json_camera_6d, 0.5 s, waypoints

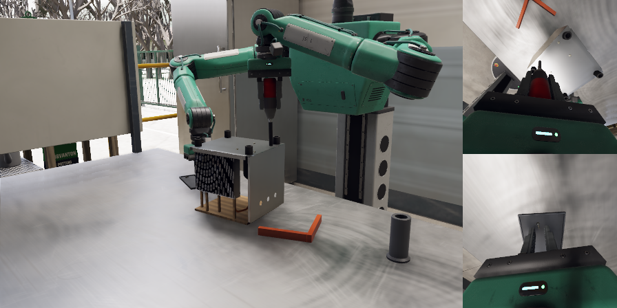R -98 82 1421, 3 97 24, -87 14 -46, 20. L 103 -132 1109, 4 97 23, -100 3 7, 34. Camera 438, -3 -97 -24
{"right": {"position": [-0.098, 0.082, 1.421], "rotation": [0.485, 0.194, -0.853, -0.874, 0.139, -0.465], "gripper": 0.020}, "left": {"position": [0.103, -0.132, 1.109], "rotation": [-0.062, 0.235, -0.970, -0.997, 0.027, 0.070], "gripper": 0.034}}

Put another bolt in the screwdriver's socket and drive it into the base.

{"right": {"position": [-0.099, 0.081, 1.421], "rotation": [0.484, 0.194, -0.853, -0.875, 0.139, -0.465], "gripper": 0.020}, "left": {"position": [0.104, -0.129, 1.110], "rotation": [-0.079, 0.242, -0.967, -0.996, 0.009, 0.084], "gripper": 0.024}}
